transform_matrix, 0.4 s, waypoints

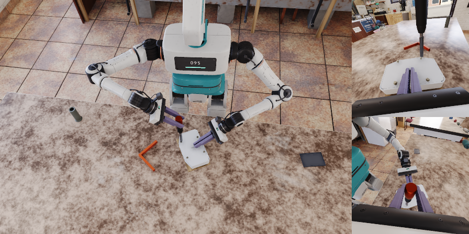R 405 -52 1035, -3 72 -69, 100 3 -1, 34. L 422 22 833, 36 -77 -52, -91 -42 0, 4. Base. Camera 1091 85 2176, -53 -12 -84, -11 99 -7
right matrix: -0.018 0.999 -0.030 0.405 0.692 0.034 0.721 -0.052 0.722 -0.008 -0.692 1.035; gripper: 0.034
left matrix: 0.220 -0.906 0.362 0.422 -0.474 -0.423 -0.772 0.022 0.853 -0.001 -0.522 0.833; gripper: 0.004
base: 0.000 0.000 0.000

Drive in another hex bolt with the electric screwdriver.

right matrix: -0.018 0.999 -0.028 0.406 0.694 0.033 0.720 -0.053 0.720 -0.006 -0.694 1.032; gripper: 0.025
left matrix: 0.227 -0.906 0.358 0.422 -0.483 -0.423 -0.767 0.023 0.846 0.001 -0.533 0.828; gripper: 0.007
